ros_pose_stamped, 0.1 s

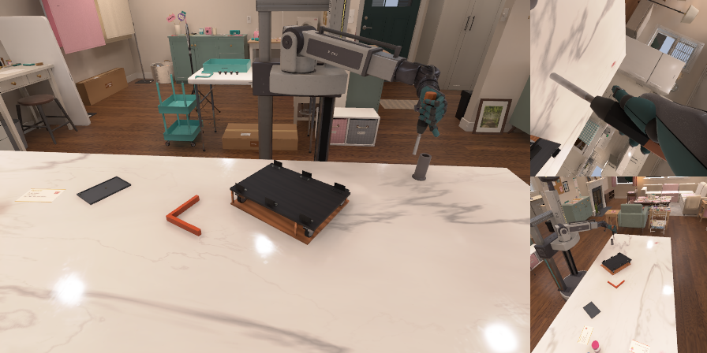R 589 359 257, 58 -76 -29, 78 62 -8, 0, tips 65 96 79, 21 41 86, 5 33 79, -11 31 73, -28 39 72. Base. Camera 1474 -27 573, -85 -8 -52, -9 100 -1
pose: {position: {x: 0.5891, y: 0.3595, z: 0.2569}, orientation: {x: 0.325, y: 0.734, z: -0.287, w: 0.523}}
gripper: {position: 0.0000}
thumb: {thumb_x: 0.0652, thumb_y: 0.0958, thumb_z: 0.0786}
index: {index_x: 0.0210, index_y: 0.0413, index_z: 0.0865}
middle: {middle_x: 0.0048, middle_y: 0.0330, middle_z: 0.0789}
ring: {ring_x: -0.0111, ring_y: 0.0309, ring_z: 0.0730}
little: {little_x: -0.0279, little_y: 0.0390, little_z: 0.0716}
base: {forward: 0.0000, left: 0.0000, turn_left: 0.000}

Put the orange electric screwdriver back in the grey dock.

pose: {position: {x: 0.5588, y: 0.3964, z: 0.2530}, orientation: {x: 0.326, y: 0.737, z: -0.286, w: 0.519}}
thumb: {thumb_x: 0.0642, thumb_y: 0.0955, thumb_z: 0.0798}
index: {index_x: 0.0211, index_y: 0.0392, index_z: 0.0807}
middle: {middle_x: 0.0051, middle_y: 0.0327, middle_z: 0.0712}
ring: {ring_x: -0.0109, ring_y: 0.0310, ring_z: 0.0682}
little: {little_x: -0.0279, little_y: 0.0383, little_z: 0.0691}
